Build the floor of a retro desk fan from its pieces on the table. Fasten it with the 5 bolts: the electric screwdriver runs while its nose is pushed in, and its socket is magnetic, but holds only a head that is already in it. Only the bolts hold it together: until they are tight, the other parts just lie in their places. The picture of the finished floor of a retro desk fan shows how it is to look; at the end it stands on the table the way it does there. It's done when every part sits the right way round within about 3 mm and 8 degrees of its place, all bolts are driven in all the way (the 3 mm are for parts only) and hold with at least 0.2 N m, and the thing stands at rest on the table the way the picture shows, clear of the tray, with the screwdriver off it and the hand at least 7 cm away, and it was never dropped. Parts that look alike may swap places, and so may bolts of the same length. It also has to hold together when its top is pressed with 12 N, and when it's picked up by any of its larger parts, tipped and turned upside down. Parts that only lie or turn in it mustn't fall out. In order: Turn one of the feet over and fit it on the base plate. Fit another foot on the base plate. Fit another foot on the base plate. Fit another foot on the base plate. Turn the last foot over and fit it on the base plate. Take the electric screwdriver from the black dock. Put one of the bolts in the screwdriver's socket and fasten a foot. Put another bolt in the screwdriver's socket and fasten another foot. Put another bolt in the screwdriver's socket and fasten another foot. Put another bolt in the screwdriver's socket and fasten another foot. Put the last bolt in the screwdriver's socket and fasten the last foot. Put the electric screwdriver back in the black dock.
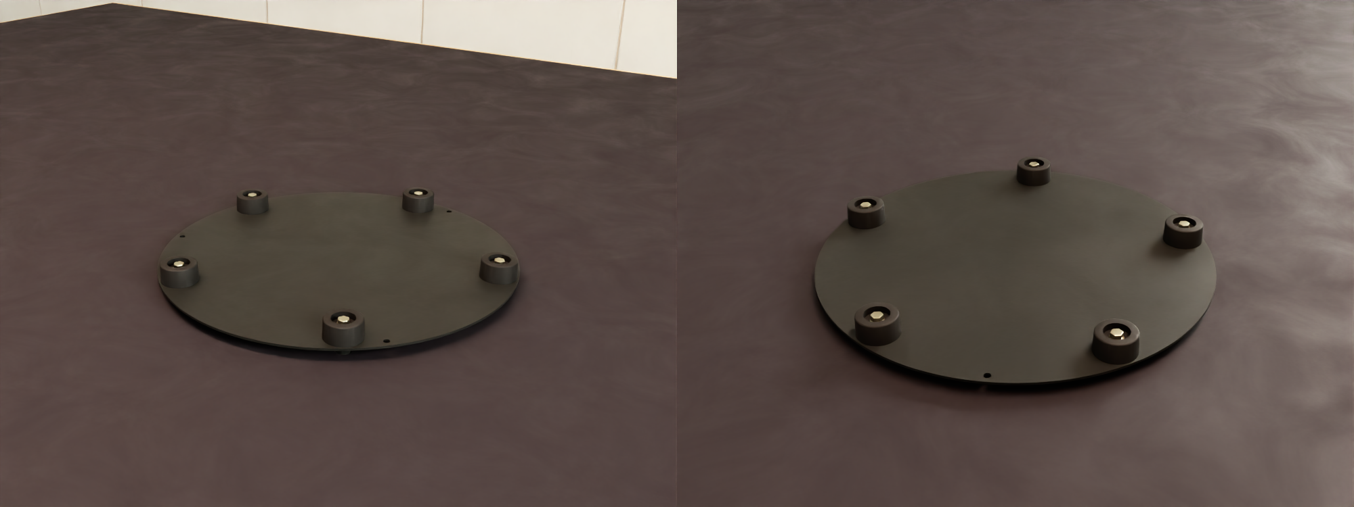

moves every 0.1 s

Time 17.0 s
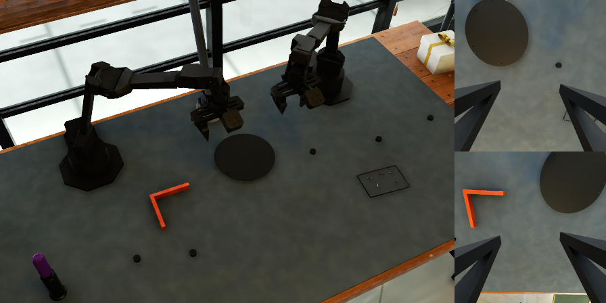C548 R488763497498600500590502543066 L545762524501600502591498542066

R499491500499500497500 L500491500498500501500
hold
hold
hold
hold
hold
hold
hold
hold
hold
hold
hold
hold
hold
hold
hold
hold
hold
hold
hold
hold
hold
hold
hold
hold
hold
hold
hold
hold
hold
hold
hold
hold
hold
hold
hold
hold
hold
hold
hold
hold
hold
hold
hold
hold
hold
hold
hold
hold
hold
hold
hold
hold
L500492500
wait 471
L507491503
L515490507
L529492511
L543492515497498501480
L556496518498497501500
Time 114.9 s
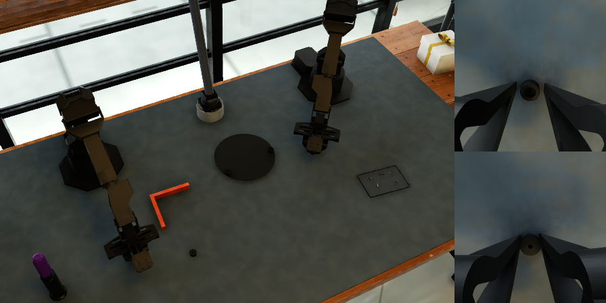C548 R429824432503600508592494538020 L571823535501600499595498470031

hold
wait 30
L499494497499500500500
L497484494497501501500
L491475493496502501500
L483466493495505501500
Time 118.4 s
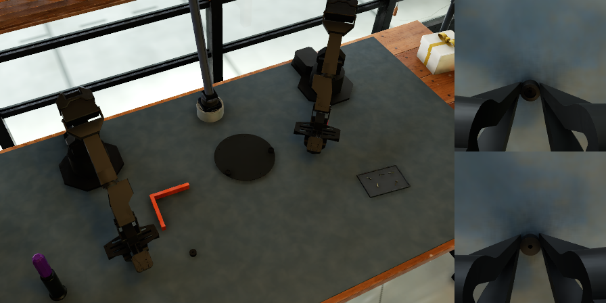C548 R429824432503600508592494538020 L571823535502600500595498470020

L470462496494509502500
L456463502494513502500
L443468507495517502500
L432477512497520501500
L426483515498522501500
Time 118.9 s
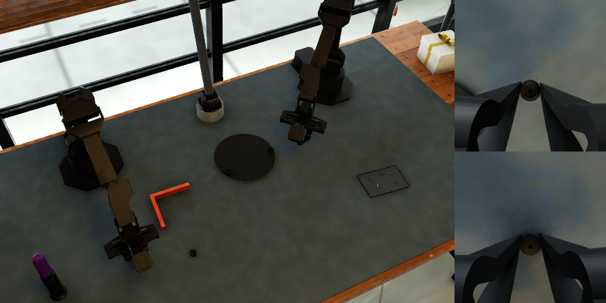C548 R429824432503600508592494538020 L556814539501600498589498454020

L423487516498523501500
L423491517499522501500
L423493516499521501500
L425496516498520501500
L430501514498517502500
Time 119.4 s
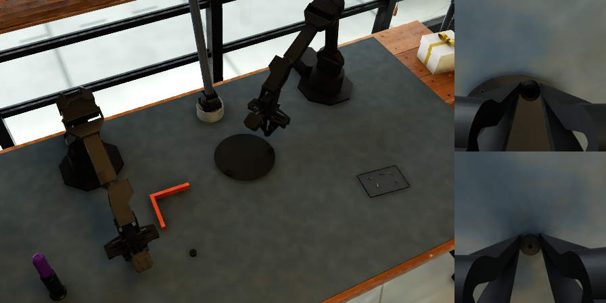C548 R429824432503600508592494538020 L528813547501600499572498430020

L441506511498514502500
L455509507498510502500
L470511504498506502500
L484511503499503501500
L492509502
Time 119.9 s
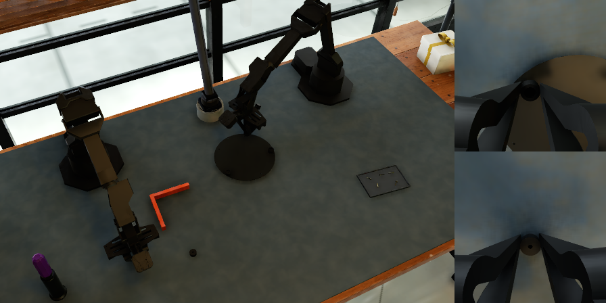C548 R429824432503600508592494538020 L514818552501600498562498421020

hold
L497500500499501501500
hold
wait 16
L498498501
L497499501
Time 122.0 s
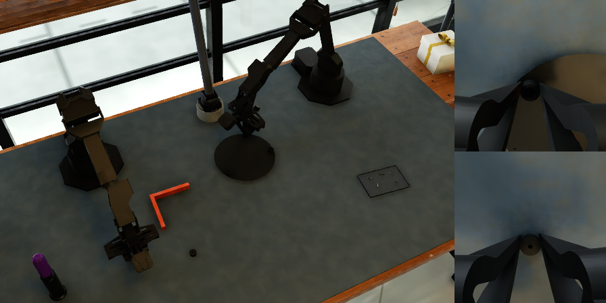C548 R429824432503600508592494538020 L513820552501600498561498421020

L497501502
L497502502
L497501502500501500516
hold
L497498501
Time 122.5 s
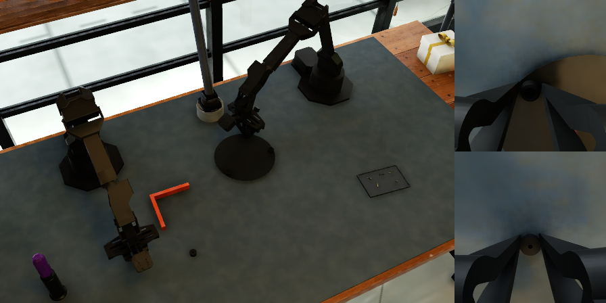C548 R429824432503600508592494538020 L513822552502600499561498421030

hold
hold
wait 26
R502489496498500498500 L495488497498500502500
R504478494496499497500 L495477494497499504504
R510468497497498494500 L496468490498496506500
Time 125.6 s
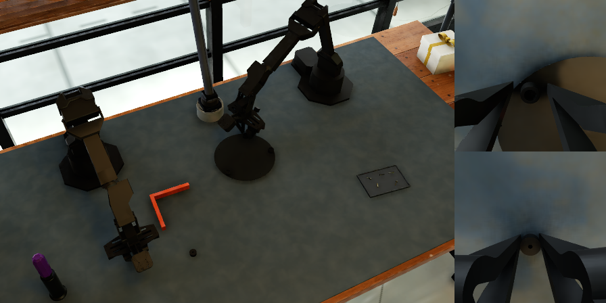C548 R429824432503600508592494538020 L513822552502600499561498421038

R518459502498496490500 L496459487500493509500
R529455511500494485500 L499455481504486513500
R538455521502491479500 L504455475508479518500
R548454530504489473500 L507456470511472522500
R555454537505487468500 L509458466514467526500
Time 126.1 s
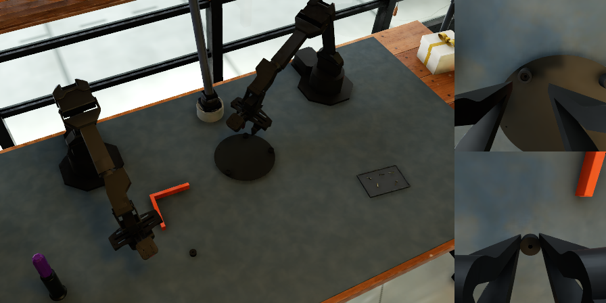C548 R437814437517598513587479544020 L514814549492599507572511431040

R559455541506487465500 L510464466517464528500
R561456542506487464500 L511472468520463529500
R562460543506487463500 L511474468520463529500
R562465542507488464500 L512475469520464530500
R561467542507490464500 L511476468520464531500
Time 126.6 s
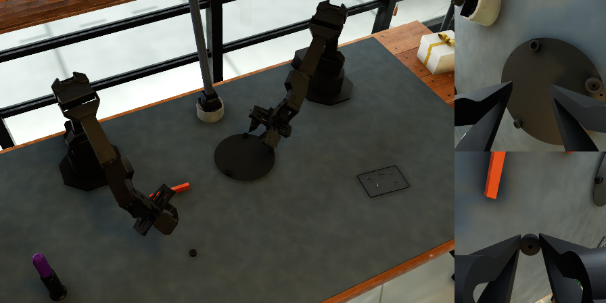C548 R461800454557576530555437555020 L519804536448583519582555485040

R561467541507491464500 L511476466520465532500
R560469540507492465500 L511476464520465532500
R560471540507493466500 L512475463520465533500
R560473540507495466500 L512475462519466533500
R561475540506497467500 L513475461519466534500
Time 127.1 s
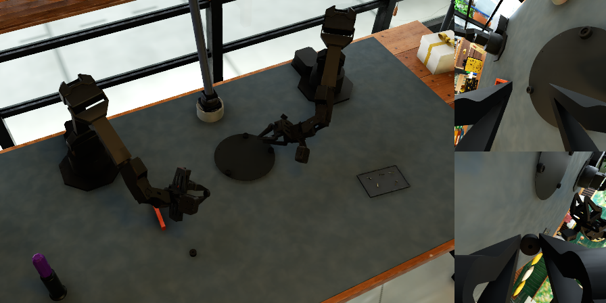C548 R485790469581541542513417554020 L523797523413549505547579538040

R562475539505499468500 L514476459518466534500
R562473538504500468500 L515476458517466534500
R561475537502502470500 L512478459515469532500
R560476534501504472500 L507481461512472528500
R555479530501505477500 L499483466508478522500
